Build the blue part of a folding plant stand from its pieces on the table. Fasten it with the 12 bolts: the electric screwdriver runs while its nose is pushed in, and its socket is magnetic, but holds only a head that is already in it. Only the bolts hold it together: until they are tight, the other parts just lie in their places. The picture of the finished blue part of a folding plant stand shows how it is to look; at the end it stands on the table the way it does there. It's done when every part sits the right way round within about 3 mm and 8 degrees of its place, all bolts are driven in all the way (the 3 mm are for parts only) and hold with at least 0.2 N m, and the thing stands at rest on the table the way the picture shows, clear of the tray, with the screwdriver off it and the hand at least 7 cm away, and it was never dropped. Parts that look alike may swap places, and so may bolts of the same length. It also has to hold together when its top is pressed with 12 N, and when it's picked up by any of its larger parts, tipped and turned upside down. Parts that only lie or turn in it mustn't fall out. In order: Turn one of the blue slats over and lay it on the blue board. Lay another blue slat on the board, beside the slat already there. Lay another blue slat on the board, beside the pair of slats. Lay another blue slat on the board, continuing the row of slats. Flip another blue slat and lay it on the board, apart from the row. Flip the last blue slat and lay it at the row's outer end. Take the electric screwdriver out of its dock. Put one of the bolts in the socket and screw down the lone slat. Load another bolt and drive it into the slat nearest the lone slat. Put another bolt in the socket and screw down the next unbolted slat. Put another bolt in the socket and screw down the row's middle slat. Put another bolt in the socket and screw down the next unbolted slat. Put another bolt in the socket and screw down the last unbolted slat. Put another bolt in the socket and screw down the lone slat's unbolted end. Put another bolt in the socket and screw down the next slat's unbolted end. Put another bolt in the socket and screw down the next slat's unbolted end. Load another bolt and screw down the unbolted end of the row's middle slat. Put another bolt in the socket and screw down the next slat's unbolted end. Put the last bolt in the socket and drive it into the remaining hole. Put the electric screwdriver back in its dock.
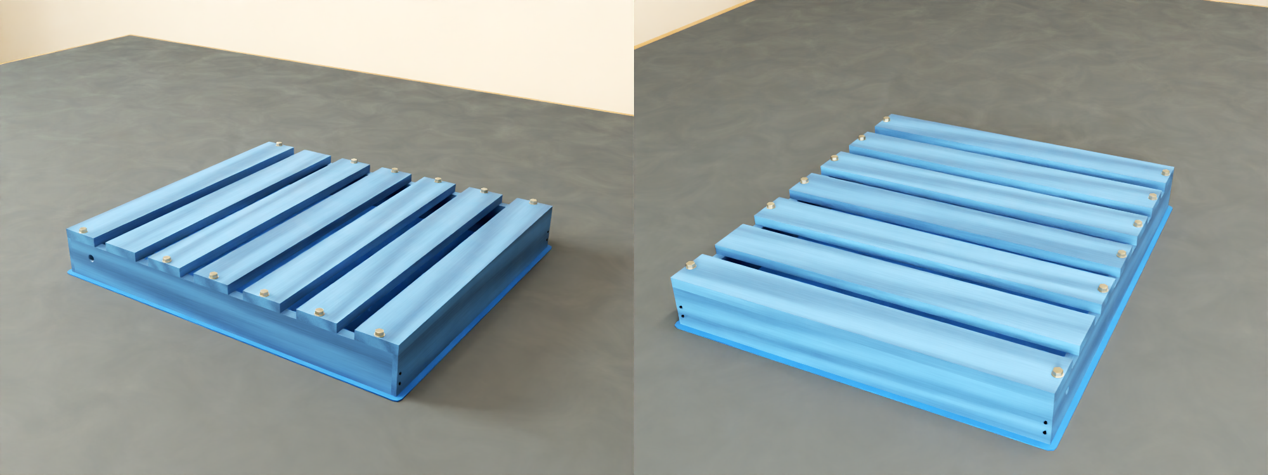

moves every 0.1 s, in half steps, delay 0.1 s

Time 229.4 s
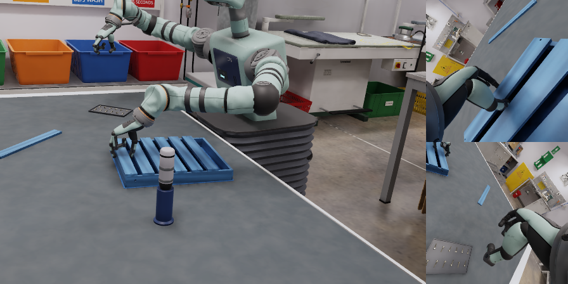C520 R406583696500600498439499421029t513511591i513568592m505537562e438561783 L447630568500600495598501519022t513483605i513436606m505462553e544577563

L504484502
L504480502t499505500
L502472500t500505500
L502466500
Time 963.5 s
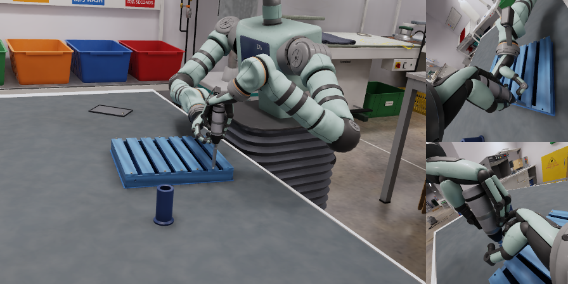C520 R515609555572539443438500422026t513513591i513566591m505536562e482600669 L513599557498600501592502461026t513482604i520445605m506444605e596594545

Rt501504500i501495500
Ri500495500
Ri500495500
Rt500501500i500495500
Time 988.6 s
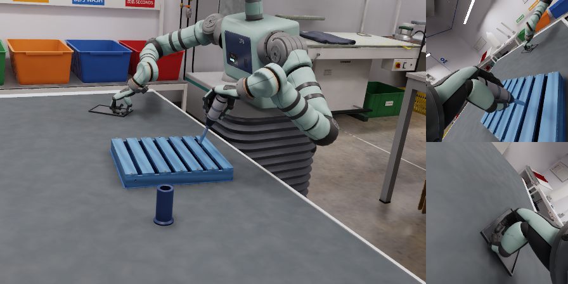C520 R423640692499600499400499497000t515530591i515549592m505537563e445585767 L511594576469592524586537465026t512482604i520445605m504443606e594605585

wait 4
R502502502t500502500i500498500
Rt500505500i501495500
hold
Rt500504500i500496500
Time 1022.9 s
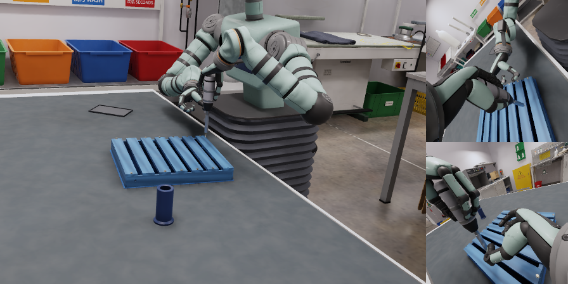C520 R501603600555539427420500440028t512511591i513568591m505537562e471611707 L508588593501600500574499433024t512481604i520447605m506442605e585584561

B502553500
B502555500
B502550500
B502541500
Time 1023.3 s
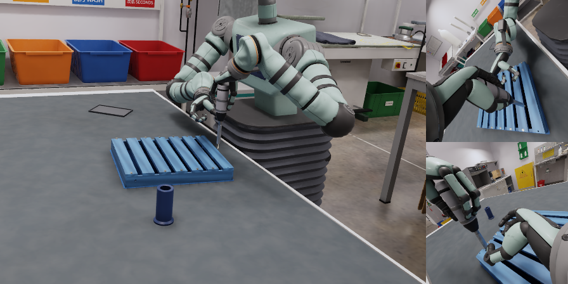C520 R512604577555540427420500440028t512511591i513568591m505537562e481611686 L520589569501600501574500433024t512481604i520447605m506442605e595584540

L496492512 B501529500
R496494510 B500514500
hold
hold
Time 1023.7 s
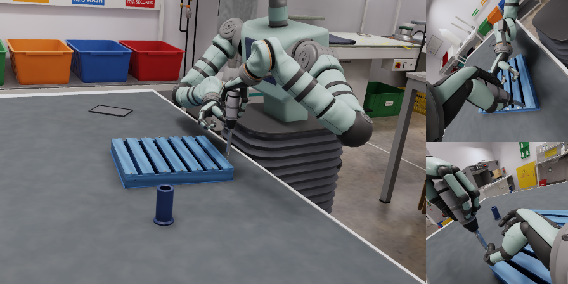C520 R516604568555540427420500440028t512511591i513568591m505537562e484611680 L524589560501600501574500433024t512481604i520447605m506442605e598584533

hold
hold
hold
hold
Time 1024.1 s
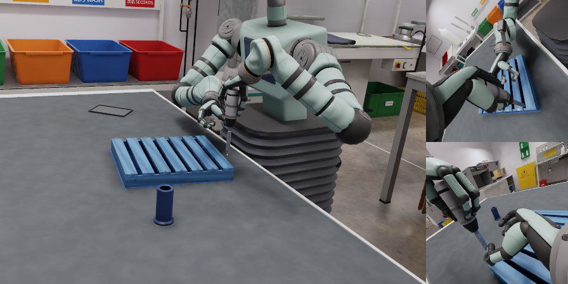C520 R516604568555540427420500440028t512511591i513568591m505537562e484611679 L524588561501600501574500433024t512481604i520447605m506442605e599584534

hold
hold
hold
hold
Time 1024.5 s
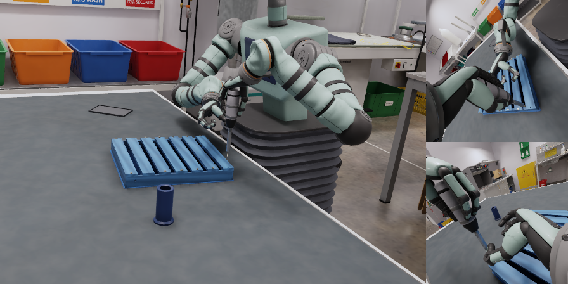C520 R516604569555540427420500440028t512511591i513568591m505537562e484611679 L524588561501600501574500433024t513481604i520447605m506442605e598584534

hold
hold
L502498504
R502496506 L502504504
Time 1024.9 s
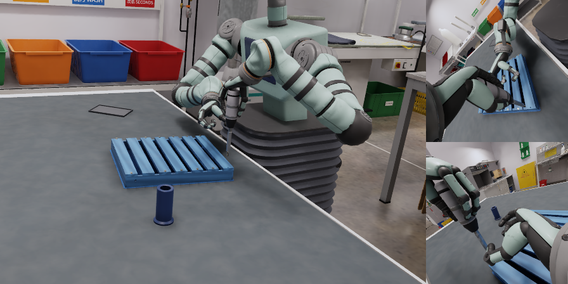C520 R516604568555540427420500440028t512511591i513568591m505537562e484611679 L524588561501600501574500433024t512481604i520447605m506442605e599584534

R506496506 L502512504
R506498504500502500500 L504516506500502500500
R504498504 L504518506
R504496504 L504514504
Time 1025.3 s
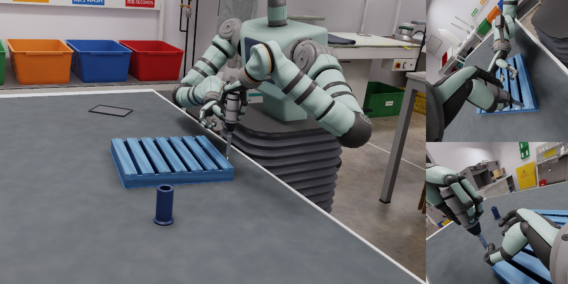C520 R517604569555540427420500440028t512511591i513568591m505537562e485612679 L524592562501600501573500432024t513481604i520447605m506442605e600588535

R502496504 L504508504498500500500
L502502504
hold
Li500506498
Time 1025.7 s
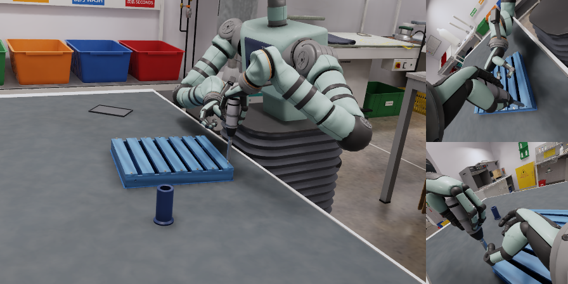C520 R517604569555540427420500440028t512511591i513568591m505537562e485612679 L524595562501600500573500432024t513481604i520447605m506442605e600589536

hold
hold
Lt502477493i499505499
hold
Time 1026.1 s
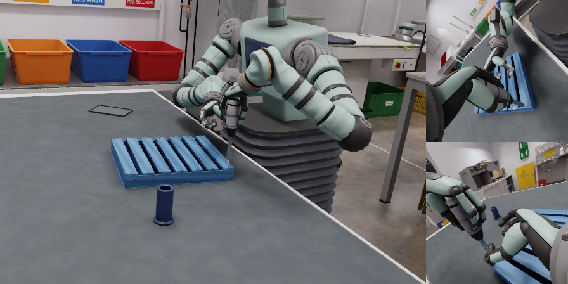C520 R517604569555540427420500440028t512511591i513568591m505537562e485612679 L524595562501600500573500432024t513481604i521448605m506442605e600589536

hold
Lt502477493
hold
hold
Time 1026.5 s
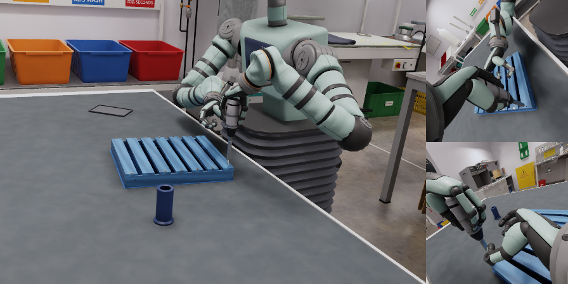C520 R517604569555540427420500440028t512511591i513568591m505537562e485612679 L524595562501600500573500432024t513481604i521447605m506442605e600589536

hold
L502496502
L502500502
L502504502
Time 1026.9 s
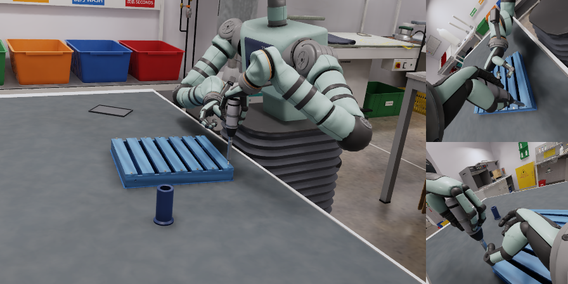C520 R517604569555540427420500440028t512511591i513568591m505537562e485612679 L525595562501600500573500432024t514481604i521447605m506442605e601589536

L502504500
L502502500
hold
hold
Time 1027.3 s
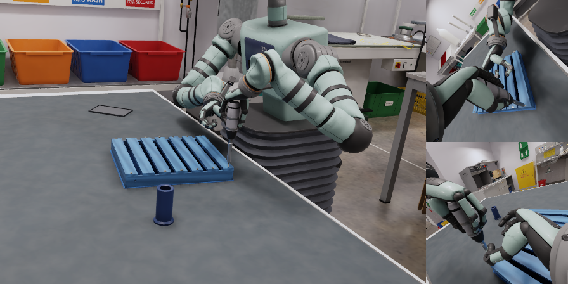C520 R517604569555540427420500440028t512511591i513568591m505537562e485612679 L525597561501600500573500432024t514481604i521447605m506442605e601590537

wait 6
L500500504
L500504504
L500502504t501477493
hold
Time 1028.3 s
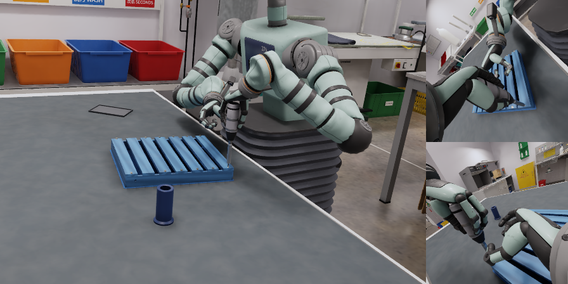C520 R517604569555540427420500440028t512511591i513568591m505537562e485612679 L525598561501600500573500432024t514481604i521447605m506442605e601591538

hold
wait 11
Lt500477493
R504498498 L502496502500500502500
R508502492
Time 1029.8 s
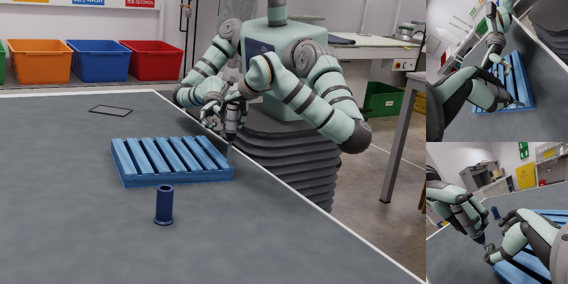C520 R517604569555540427420500440028t512511591i513568591m505537562e485612679 L524598561500600500573500432024t513481604i521447605m506442605e601592538

R516506484 L502498502
R524510476 L502500502500500502500e496514506
R526512474 L504500502
R524512474 L504500504500500502500
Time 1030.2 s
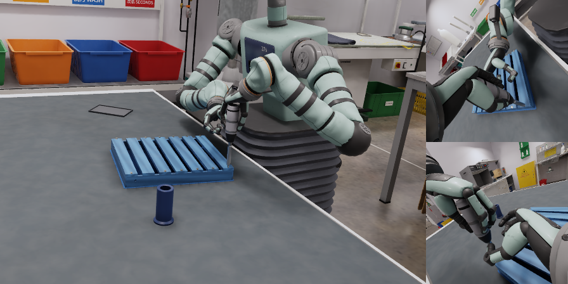C520 R522607563555540427420500440028t512511591i513568591m505537562e490613674 L525599561499600501573501432024t513481604i521447605m506442605e601594539

R520510478 L502498504
R516506486
R510502492 Lt502478493
R504500496e500494494
